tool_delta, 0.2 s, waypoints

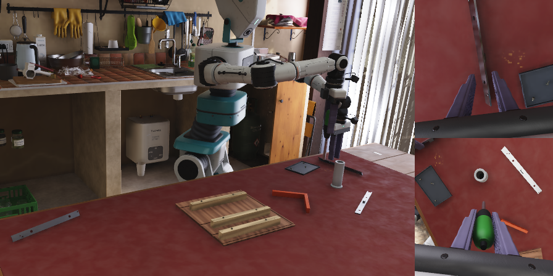R 492 447 1662, 2 100 5, 14 5 -99, 30. L 624 658 1958, 0 100 0, -77 0 -64, 34. Base. Camera 702, 2 29 96, 100 -5 0

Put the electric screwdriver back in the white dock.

R543482495497499500470 L500500502500500500500 B500500500
